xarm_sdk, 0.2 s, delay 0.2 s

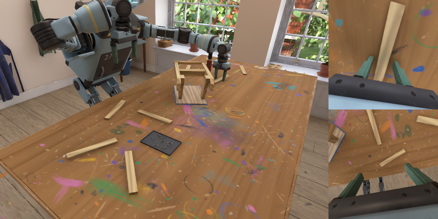R 438 -240 281, 0 1 -100, 0 -100 -1, 110. L 659 440 19, 1 -1 -100, 99 -15 1, 52. Base. Camera 1138 -922 563, -49 71 -50, 81 58 2
right.set_servo_cartesian([438.3, -239.7, 281.1, -179.7, -0.2, -0.2])
right.set_gripper_position(850)
left.set_servo_cartesian([658.9, 440.1, 18.6, 179.5, 0.2, 81.1])
left.set_gripper_position(401)
base.move(0.0, 0.0, 0.0)

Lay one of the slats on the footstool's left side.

right.set_servo_cartesian([438.2, -239.5, 281.2, -179.6, -0.2, -0.2])
left.set_servo_cartesian([658.7, 440.7, 18.6, 179.5, 0.2, 81.1])
left.set_gripper_position(0)
